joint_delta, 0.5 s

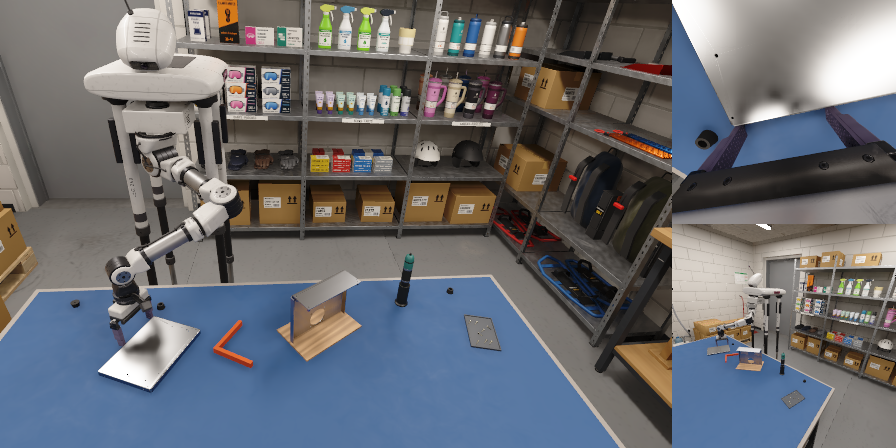R joints -50 85 110 107 -79 -73 55, 696 -23 779, 0 0 -100, 91 -41 -1, 110. Torso joints 677. Base. Camera 1642 414 1700, -85 15 -50, 14 99 7

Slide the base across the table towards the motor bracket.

R502519475513478480458500 T503
